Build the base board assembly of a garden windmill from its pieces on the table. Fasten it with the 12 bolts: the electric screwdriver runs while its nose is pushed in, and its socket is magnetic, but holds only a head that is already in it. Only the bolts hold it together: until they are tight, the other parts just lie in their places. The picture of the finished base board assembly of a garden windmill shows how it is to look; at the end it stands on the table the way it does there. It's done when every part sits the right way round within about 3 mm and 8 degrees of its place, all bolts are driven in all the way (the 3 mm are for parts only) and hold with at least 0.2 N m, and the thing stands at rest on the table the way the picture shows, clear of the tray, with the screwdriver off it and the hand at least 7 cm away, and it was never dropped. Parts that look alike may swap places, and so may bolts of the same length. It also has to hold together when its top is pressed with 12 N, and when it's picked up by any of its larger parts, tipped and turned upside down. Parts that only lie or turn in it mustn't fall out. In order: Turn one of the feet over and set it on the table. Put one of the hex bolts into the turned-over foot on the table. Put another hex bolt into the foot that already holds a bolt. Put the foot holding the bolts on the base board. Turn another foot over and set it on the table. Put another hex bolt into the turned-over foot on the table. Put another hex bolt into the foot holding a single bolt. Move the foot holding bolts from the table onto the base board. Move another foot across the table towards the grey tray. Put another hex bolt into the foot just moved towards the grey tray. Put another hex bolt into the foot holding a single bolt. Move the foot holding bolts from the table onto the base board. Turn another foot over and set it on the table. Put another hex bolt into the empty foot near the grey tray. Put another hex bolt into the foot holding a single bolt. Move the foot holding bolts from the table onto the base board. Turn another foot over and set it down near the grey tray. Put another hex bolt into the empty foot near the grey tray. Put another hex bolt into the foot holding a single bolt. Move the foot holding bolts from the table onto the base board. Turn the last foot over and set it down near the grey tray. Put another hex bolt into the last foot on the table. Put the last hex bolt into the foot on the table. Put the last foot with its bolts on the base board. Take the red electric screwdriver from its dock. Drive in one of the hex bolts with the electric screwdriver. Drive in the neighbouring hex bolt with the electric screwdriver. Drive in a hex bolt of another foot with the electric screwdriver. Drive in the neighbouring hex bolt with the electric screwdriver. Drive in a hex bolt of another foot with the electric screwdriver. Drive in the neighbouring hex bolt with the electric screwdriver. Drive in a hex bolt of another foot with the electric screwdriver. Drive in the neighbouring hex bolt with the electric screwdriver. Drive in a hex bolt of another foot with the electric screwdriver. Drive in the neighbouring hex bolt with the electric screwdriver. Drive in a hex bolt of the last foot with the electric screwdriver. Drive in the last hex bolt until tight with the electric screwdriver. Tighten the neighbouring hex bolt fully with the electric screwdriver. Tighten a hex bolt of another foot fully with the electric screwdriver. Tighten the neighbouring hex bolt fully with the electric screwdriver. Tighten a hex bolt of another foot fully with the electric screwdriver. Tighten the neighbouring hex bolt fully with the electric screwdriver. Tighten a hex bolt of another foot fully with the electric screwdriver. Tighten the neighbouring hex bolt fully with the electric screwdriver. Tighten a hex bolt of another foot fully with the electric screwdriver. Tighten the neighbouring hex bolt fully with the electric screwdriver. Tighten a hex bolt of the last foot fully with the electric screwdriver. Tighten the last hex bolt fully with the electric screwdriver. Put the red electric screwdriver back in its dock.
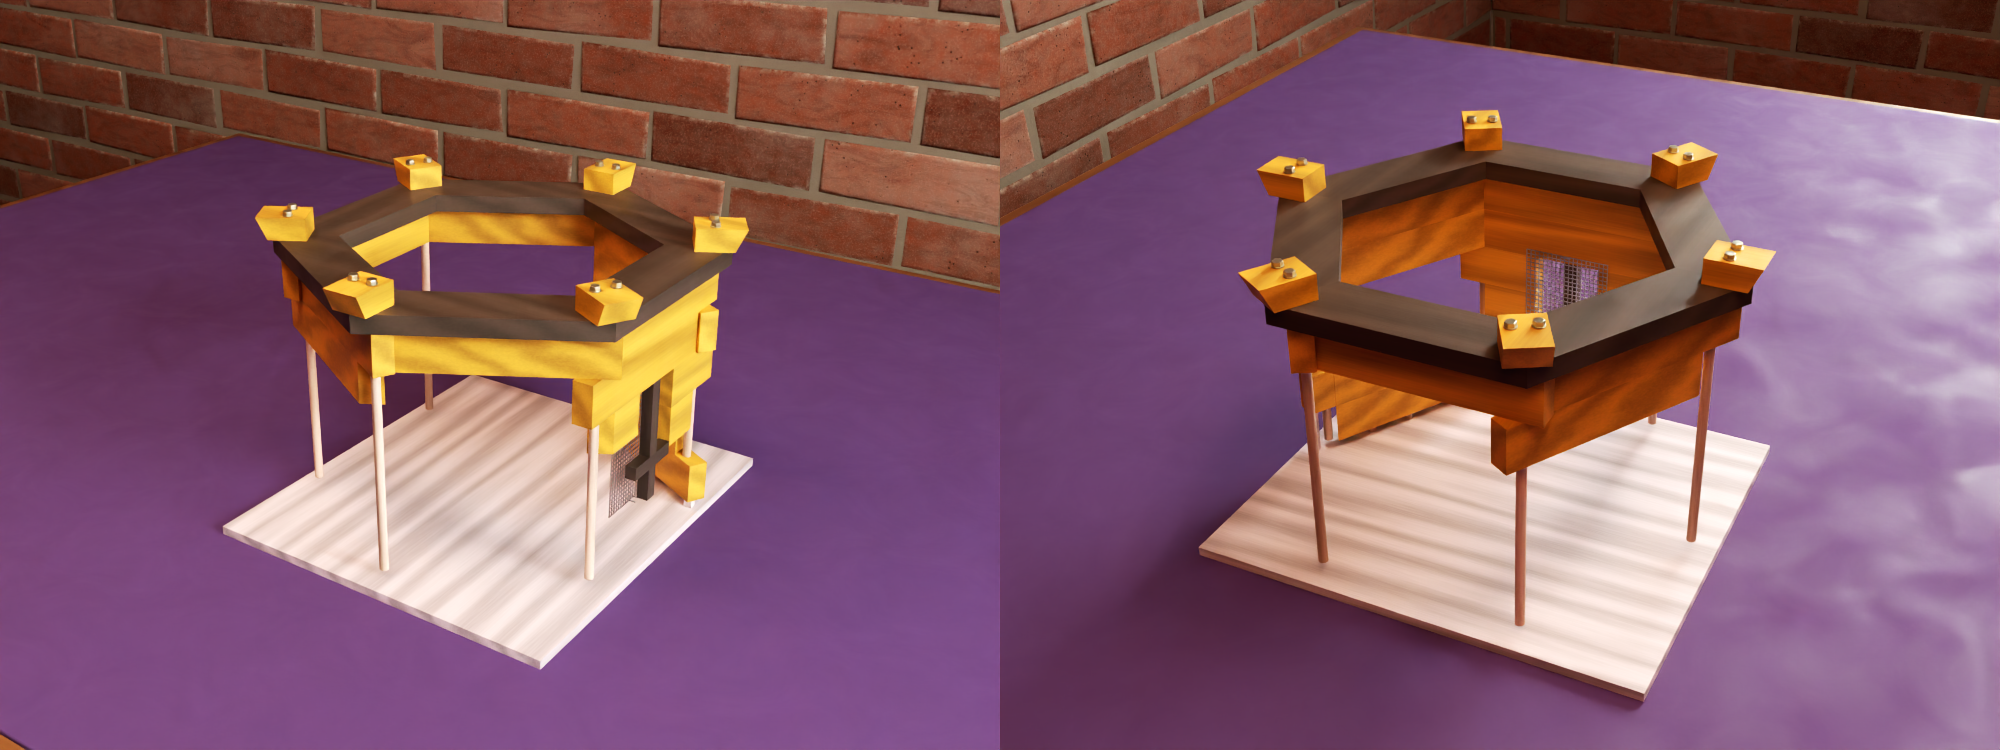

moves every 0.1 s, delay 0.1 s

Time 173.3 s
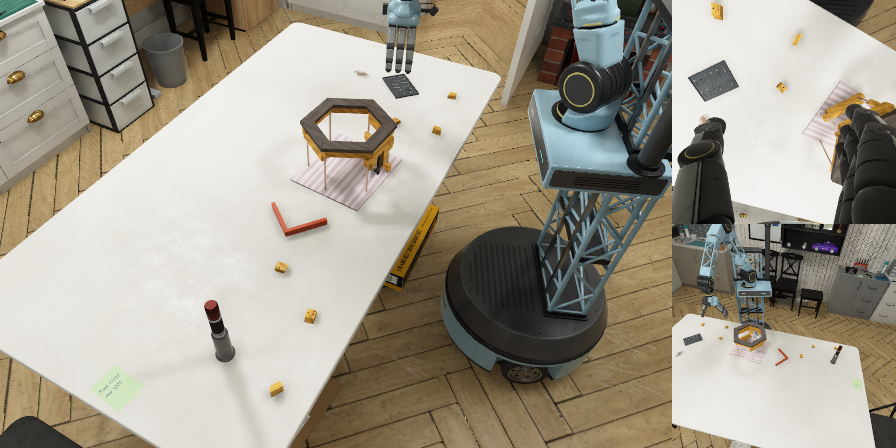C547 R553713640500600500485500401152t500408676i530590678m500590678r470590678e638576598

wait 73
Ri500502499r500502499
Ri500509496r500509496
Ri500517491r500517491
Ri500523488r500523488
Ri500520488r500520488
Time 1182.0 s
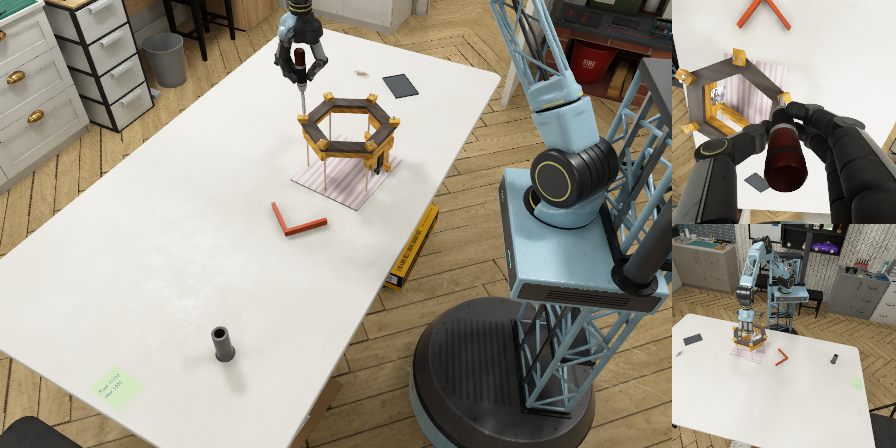C547 R478696581498600500409499542016t500477674i530511676m500516677r470595676e580596535

R500503501499500502500
R501503501
R501503500499500501500
R500503499i500488494
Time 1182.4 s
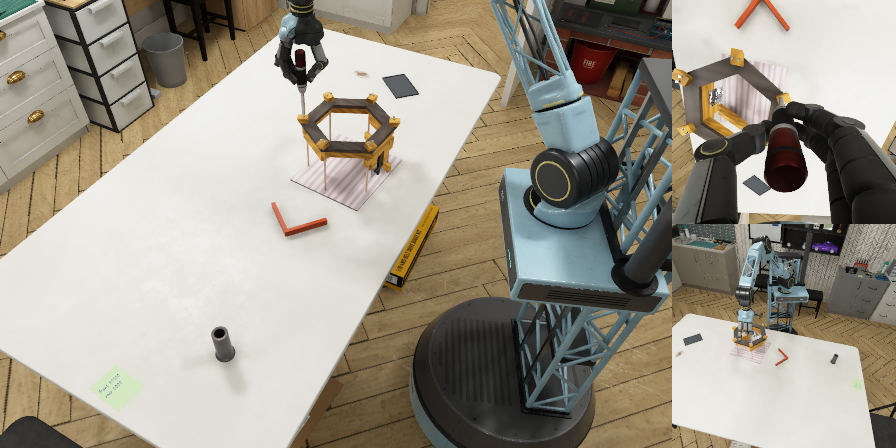C547 R478697582497600499409497542016t500477674i530511676m500516677r470595676e581596536

R501501499
R501501500
hold
R500501500
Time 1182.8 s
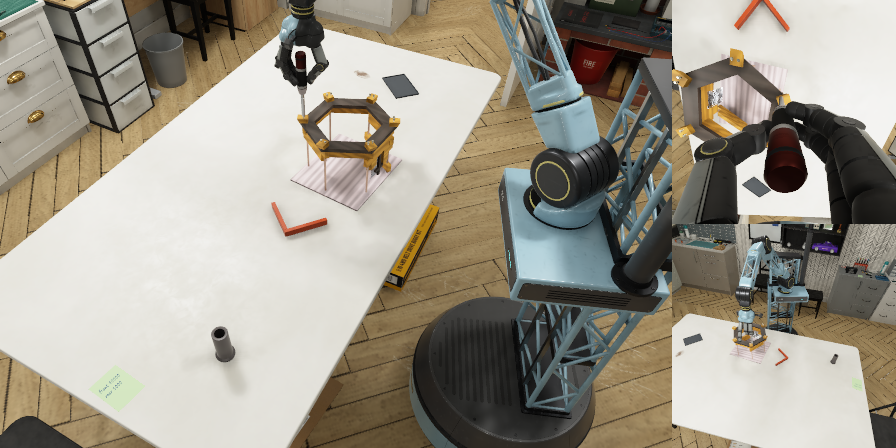C547 R478698581496600498409497542016t500477674i530510676m500516677r470595676e581596536

hold
R501501500
hold
hold
R500502501m500479491
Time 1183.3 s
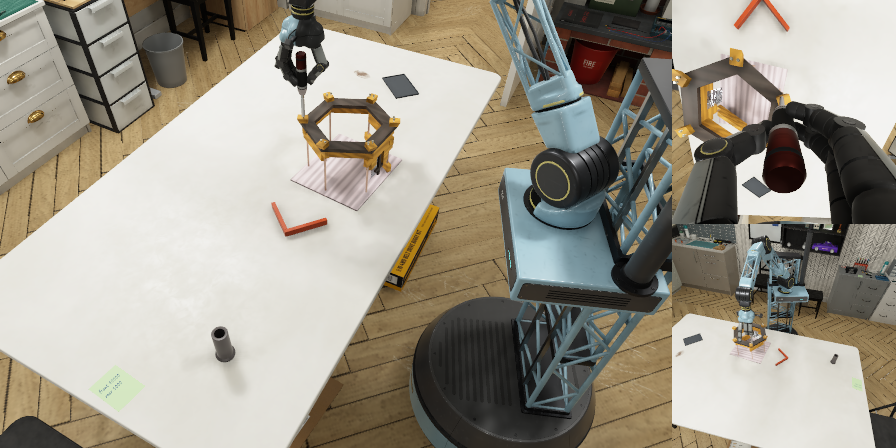C547 R478699582496600498409497542016t500477674i530510675m500516677r470595676e581596536

hold
R500502500
hold
hold
hold
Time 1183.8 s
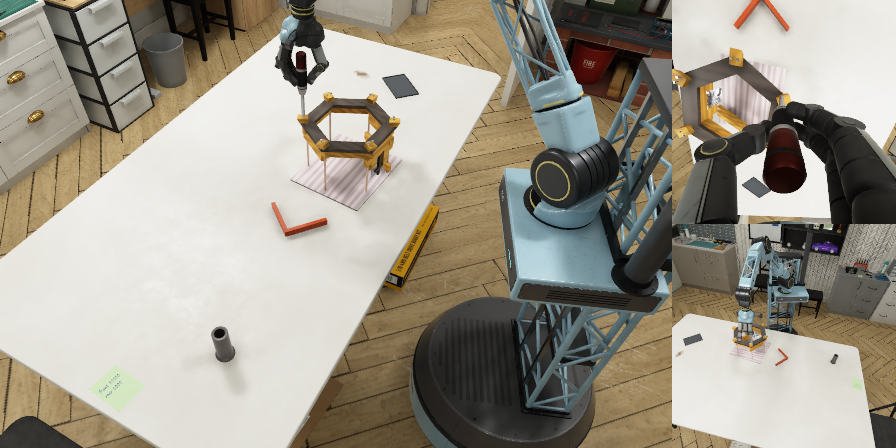C547 R478699582496600498409497542016t500477674i530510675m500516677r470595676e581596536

hold
hold
hold
hold
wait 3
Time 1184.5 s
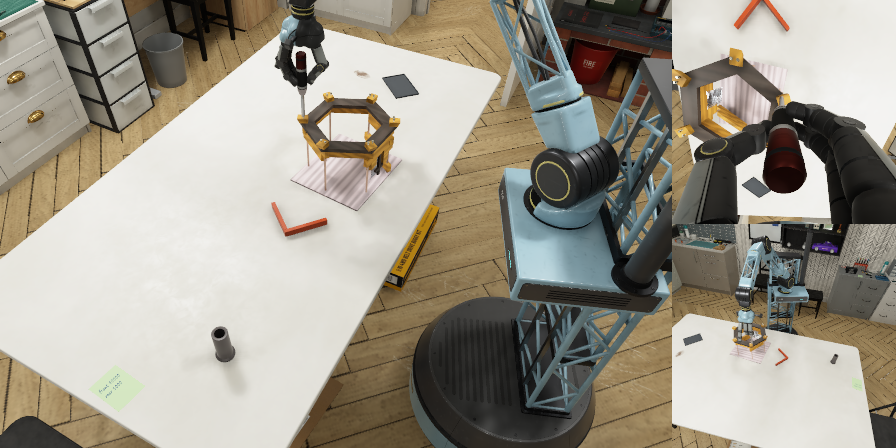C547 R478699582496600498409497542016t500477674i530510675m500516677r470595676e581596536

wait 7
Ri500489495
Rt500519492
hold
hold
hold
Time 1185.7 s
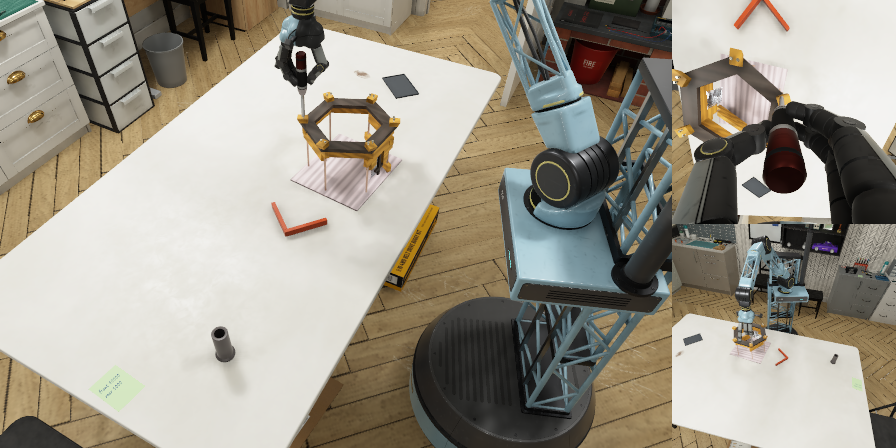C547 R478699582496600498409497542016t500477674i530510675m500516677r470595676e581596536

hold
hold
hold
hold
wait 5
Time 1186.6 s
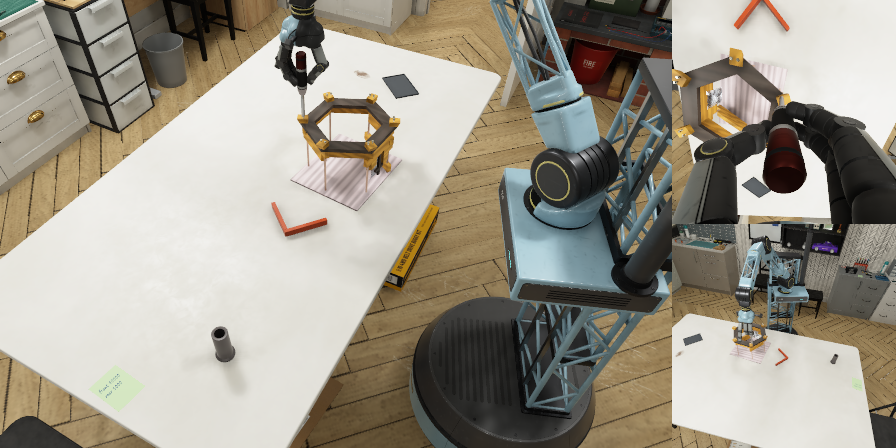C547 R478699582496600498409497542016t500477674i530510675m500516677r470595676e581596536

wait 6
R500501500
hold
R500500500
R500499499
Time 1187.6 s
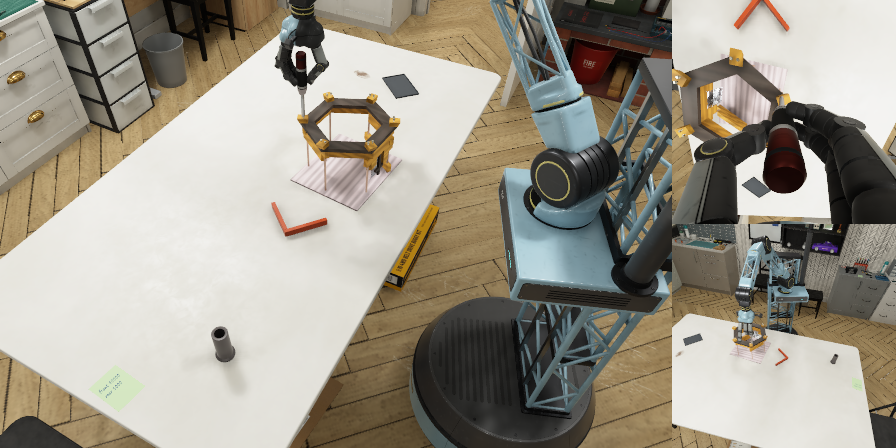C547 R478699582496600498409497542016t500477674i530510675m500516677r470595676e581596536

R500498500
R501496500
R501495500m500479490
R501495499
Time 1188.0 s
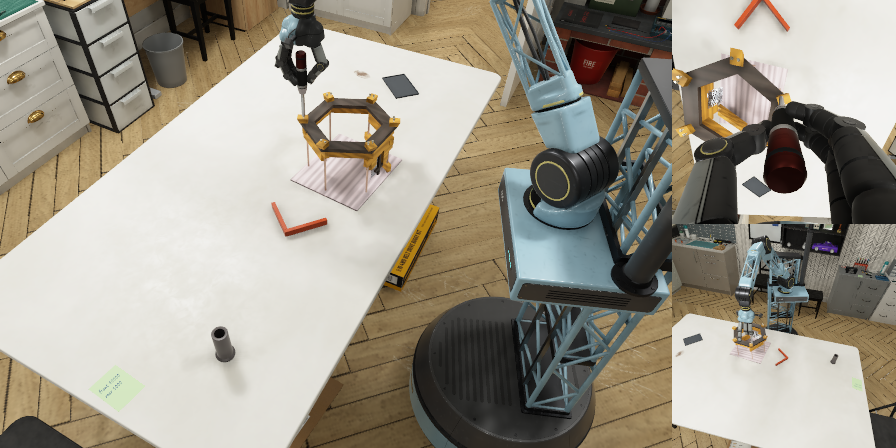C547 R478698582496600498409497542016t500477674i530510675m500516677r470595676e581596536

R500496500
R500496500
hold
R500498500
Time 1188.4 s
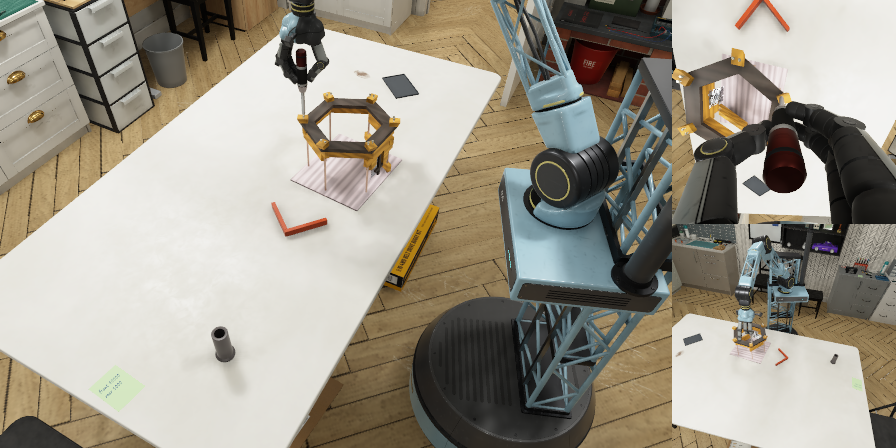C547 R478697582496600498409497542016t500477674i530510675m500516677r470595676e582596536

hold
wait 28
Rt500519493
hold
hold
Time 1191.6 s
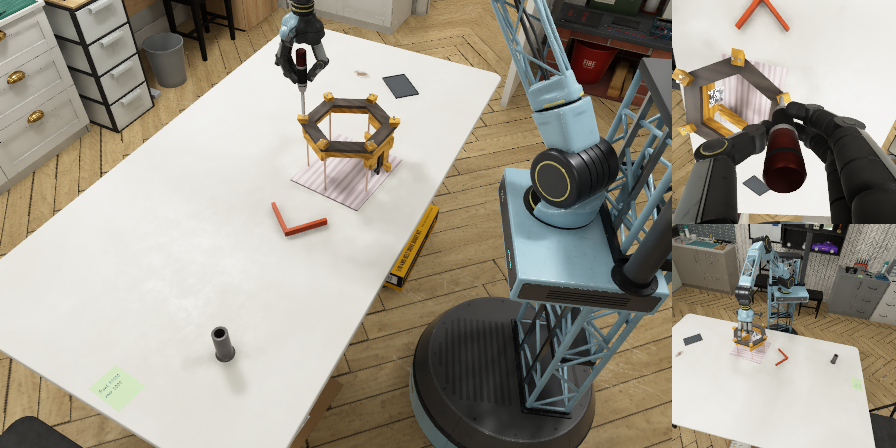C547 R478697582496600498409497542016t500477674i530510675m500516677r470595676e582596536

hold
hold
Rt500520492
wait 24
R500500499501500499500
R499501499
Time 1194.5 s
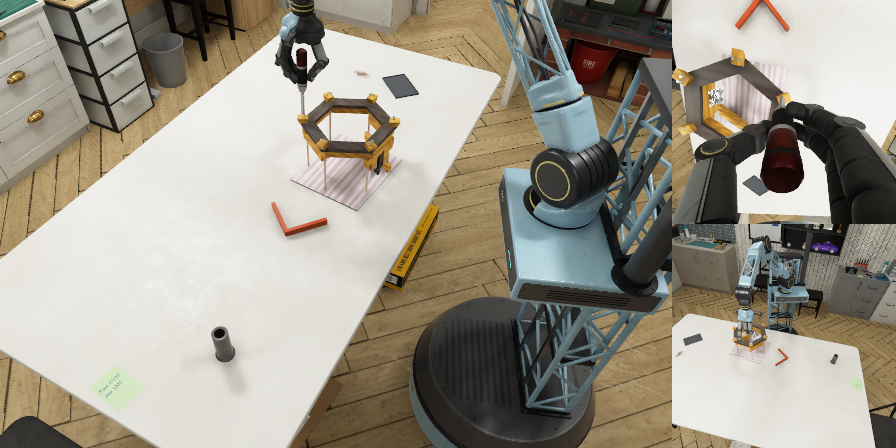C547 R478697582496600499409497542016t500476674i530510675m500516677r470595676e582596536

R498502498501500498500
R499502499
R500502499501500499500
R501501500
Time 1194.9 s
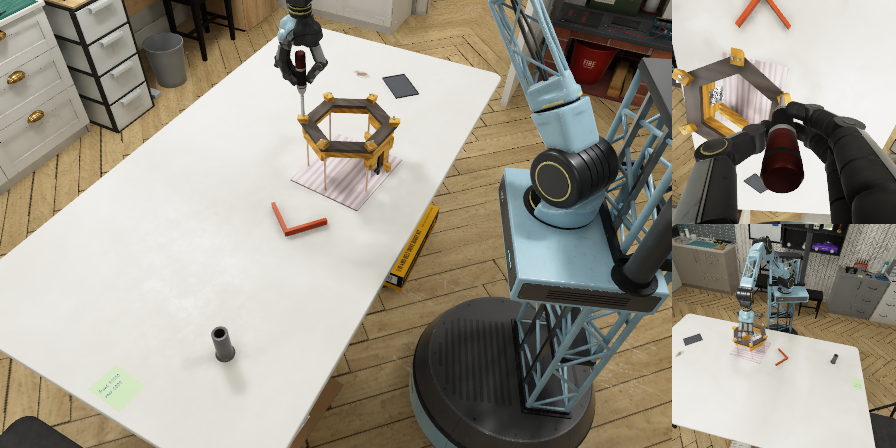C547 R477698581499600500409499542016t500476674i530510675m500516677r470595676e580596535

R500501500
hold
R500500500
R501500500
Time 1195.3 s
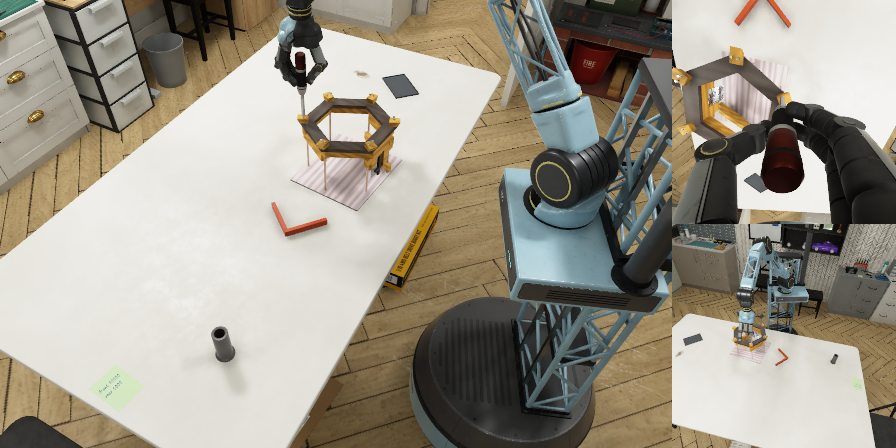C547 R477699581499600501409499542016t500476674i530510675m500516677r470595676e579596535

hold
hold
R500501500
hold
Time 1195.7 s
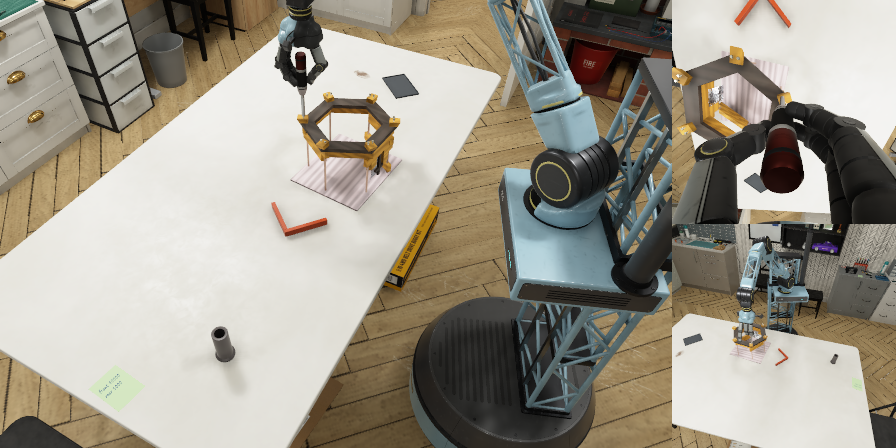C547 R478699581499600501409499542016t500476674i530510675m500515677r470595676e580596535

hold
hold
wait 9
Ri500490496
R500502500
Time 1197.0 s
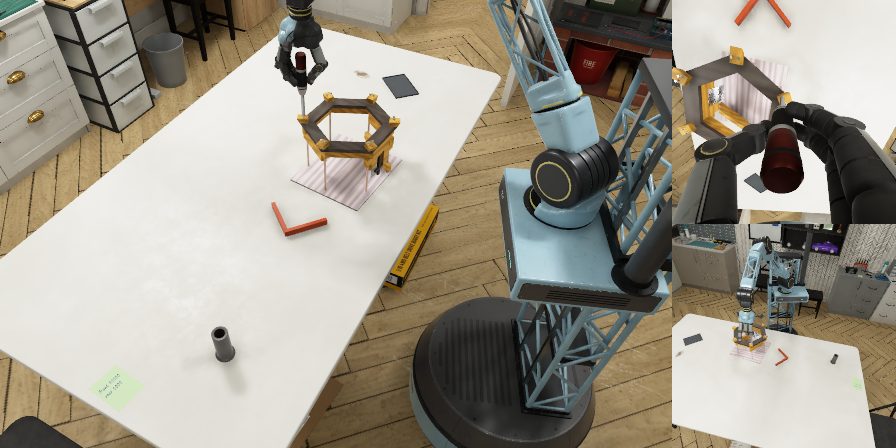C547 R478699581499600500409499542016t500476674i530510675m500515677r470595676e580597535

R500503500
hold
R500504500
hold
R500504499
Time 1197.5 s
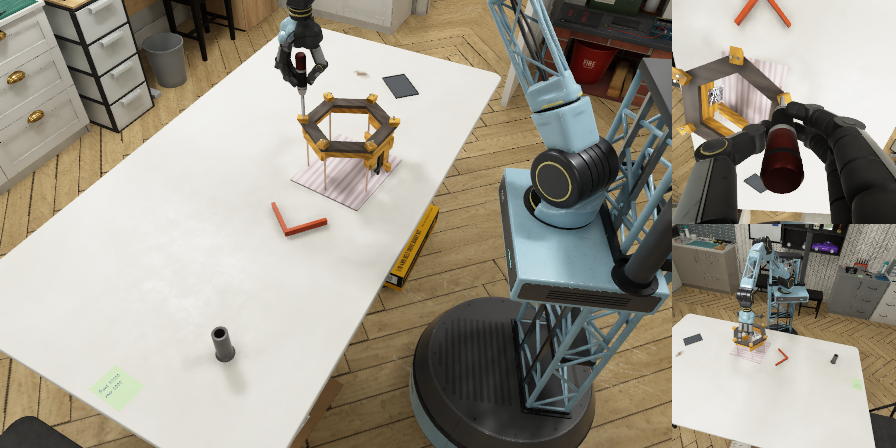C547 R478699582499600500409499542016t500476674i530510675m500515677r470595676e579597535

hold
R500504500
hold
R500505501
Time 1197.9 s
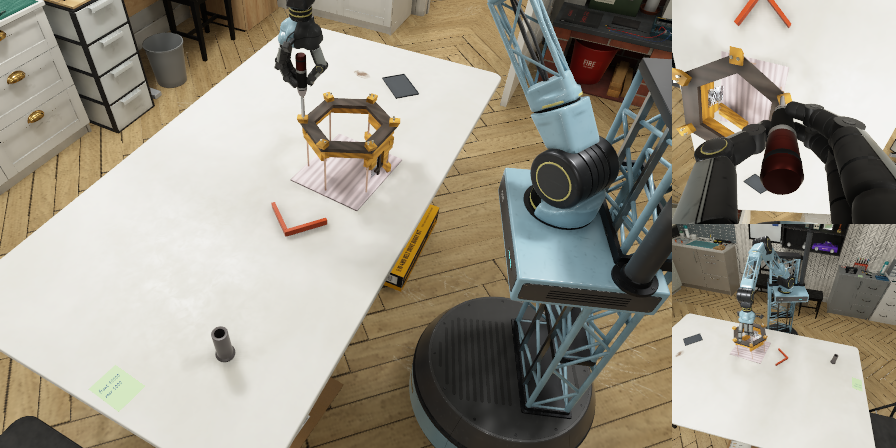C547 R478700581499600500409499542016t500476674i530510675m500515677r470595676e579597535

hold
R500504500
hold
hold
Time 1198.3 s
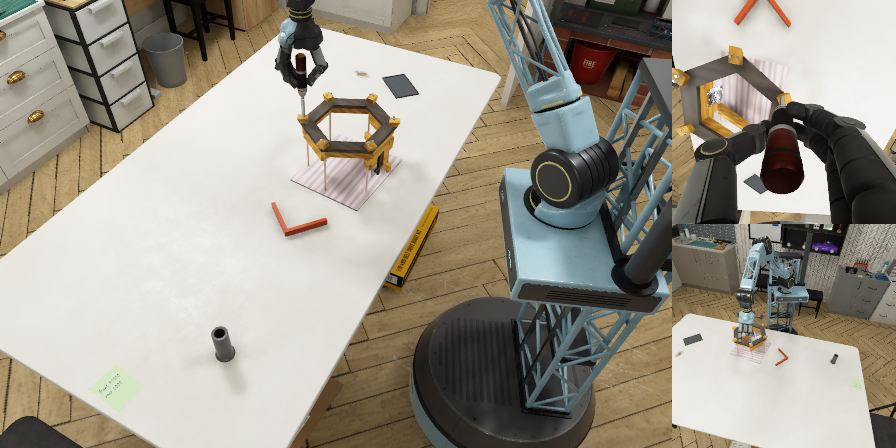C547 R478700582499600500409499542016t500476674i530510675m500515677r470595676e579597536

R499504500
hold
hold
R500503499
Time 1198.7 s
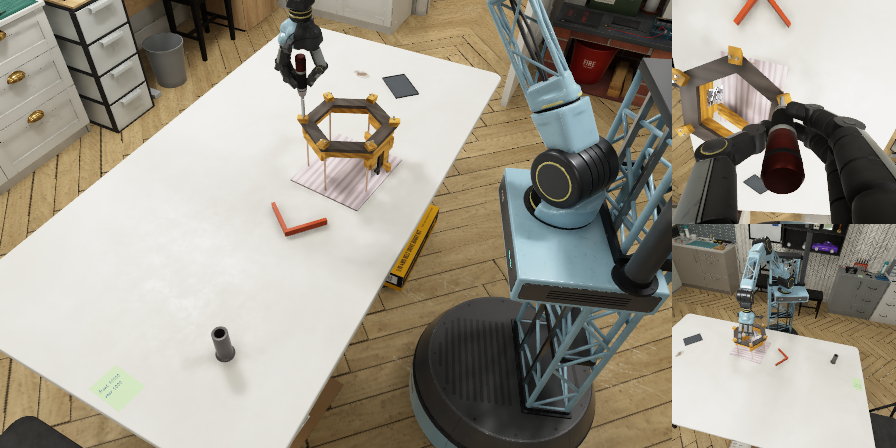C547 R477700582499600500409499542016t500477674i530510675m500515677r470595676e579597536

hold
hold
hold
hold
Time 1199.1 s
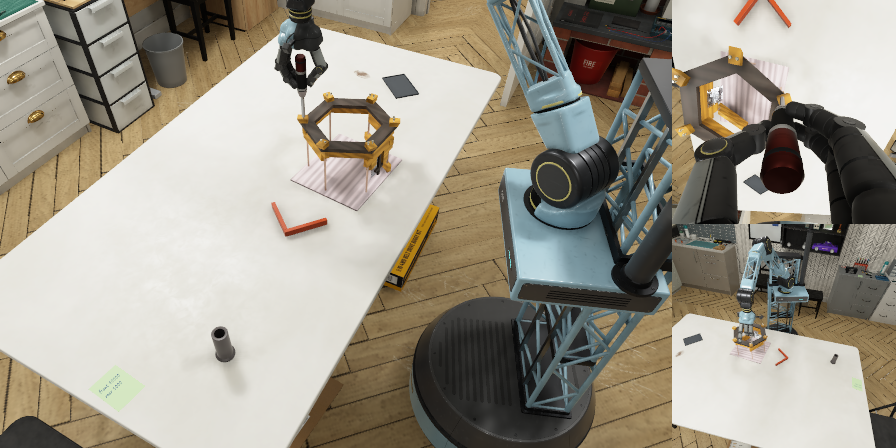C547 R478700581499600500409499542016t500477674i530510675m500515677r470595676e579597536

R500504500
hold
hold
hold
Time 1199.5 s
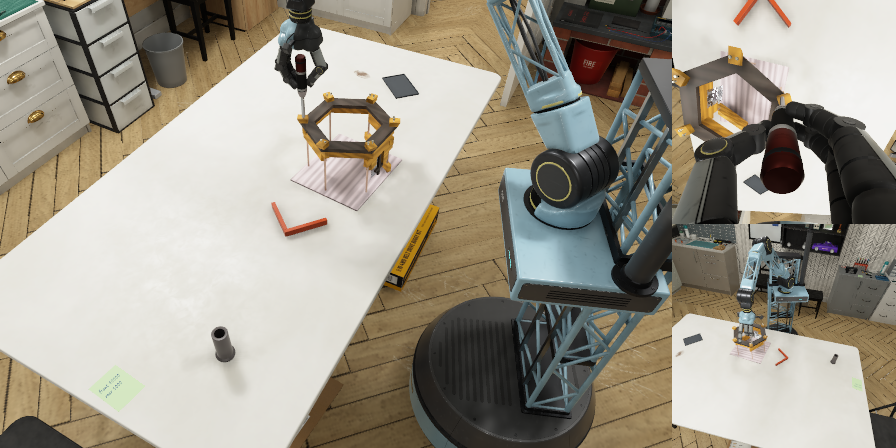C547 R478701581499600500409499542016t500477674i530510675m500515677r470595676e579597536

hold
hold
hold
hold
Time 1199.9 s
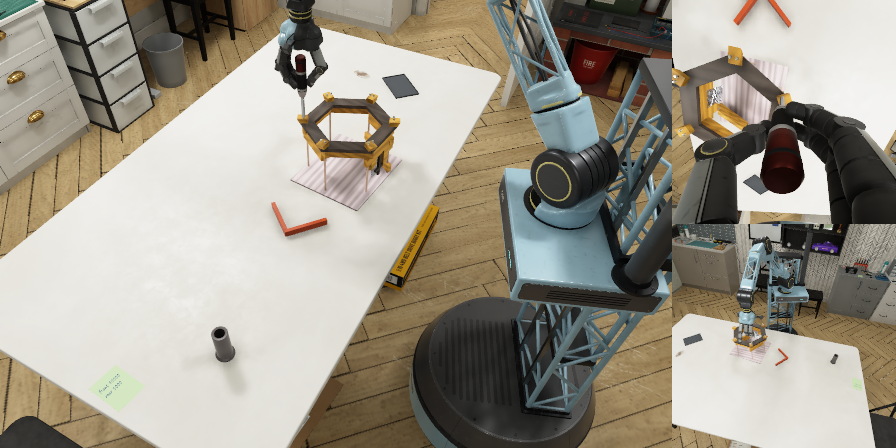C547 R478701581499600500409499542016t500477674i530510675m500515677r470595676e579597536

hold
hold
hold
hold
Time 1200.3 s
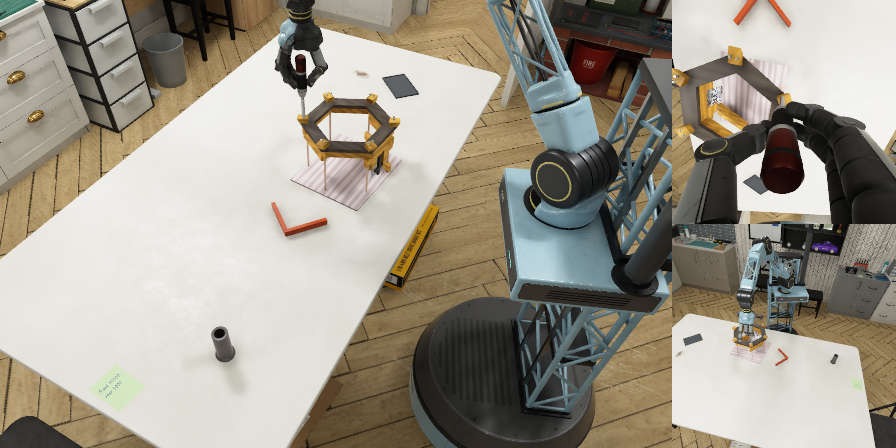C547 R478701581499600500409499542016t500477674i530510675m500515677r470595676e579597536

hold
hold
hold
hold
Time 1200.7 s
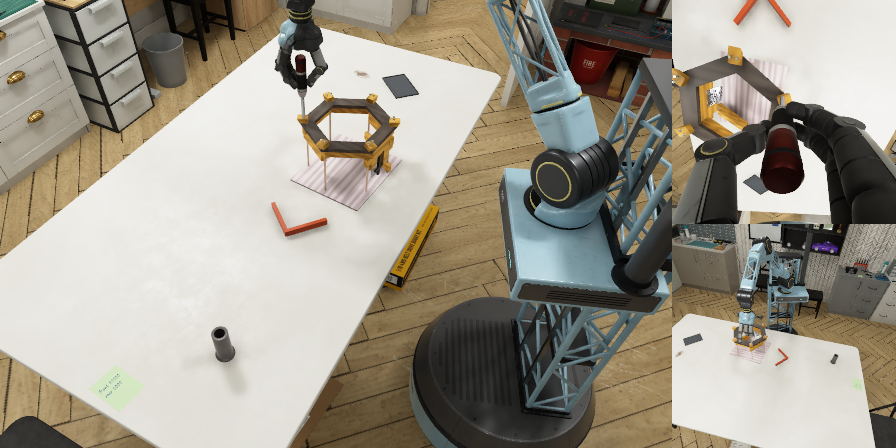C547 R478701581499600500409499542016t500477674i530510675m500515677r470595676e579597536

hold
R500501500
R500497500
R500493501e503500502
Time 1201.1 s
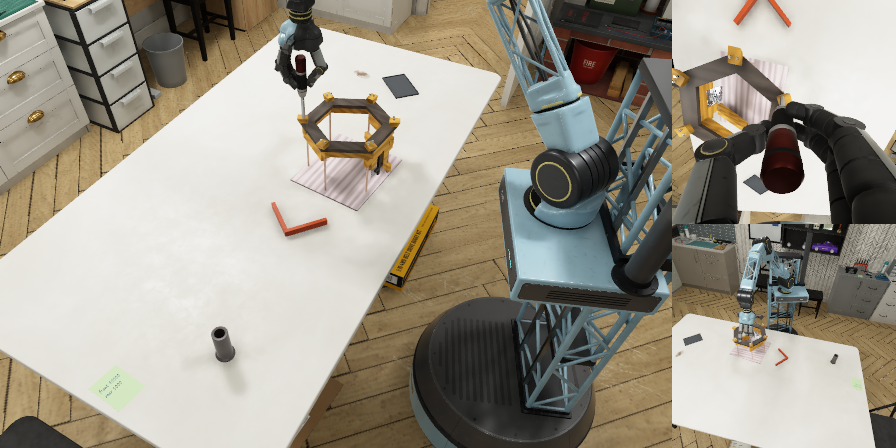C547 R478701581499600500409499542016t500476674i530510675m500515677r470595676e579597536

R500488502
R501485505
R501489507
R500496509
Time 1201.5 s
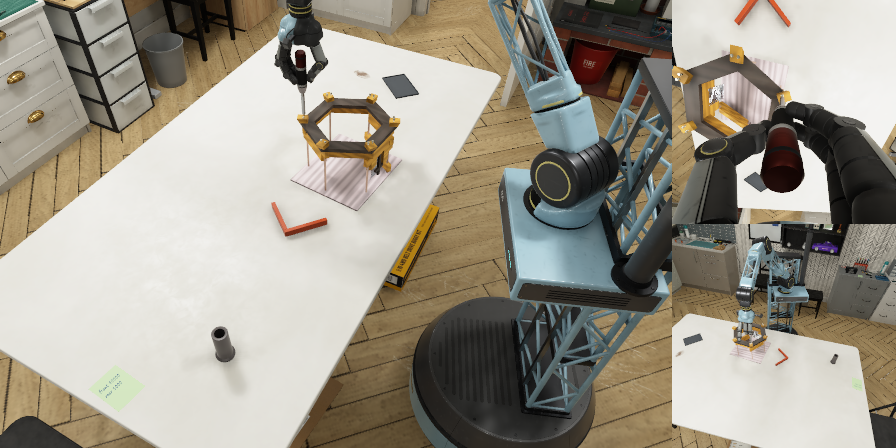C547 R478697582499600501409499542016t500476674i530510675m500515677r470595676e580597536

hold
hold
R500498499
hold
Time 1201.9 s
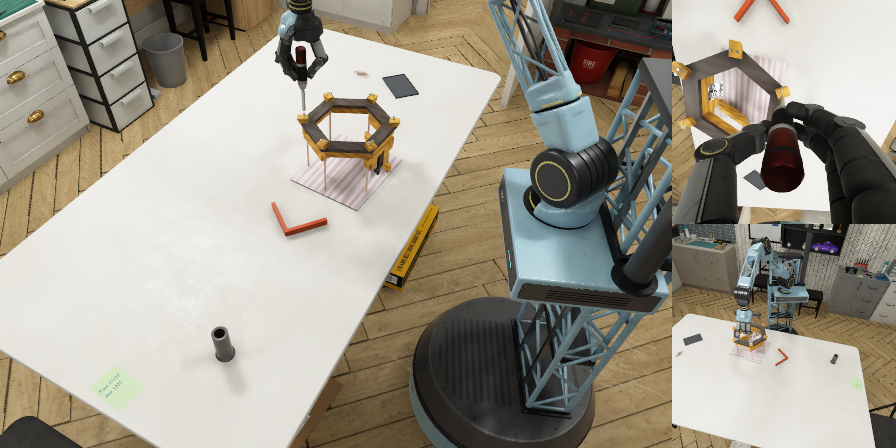C547 R478696585499600500409499542016t500476674i530510675m500515677r470595676e580597537

hold
hold
hold
hold
hold
hold
hold
hold
hold
hold
hold
hold
hold
hold
hold
hold
Rm500480491
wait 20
R501500500
R501503500499500500500
R500504500
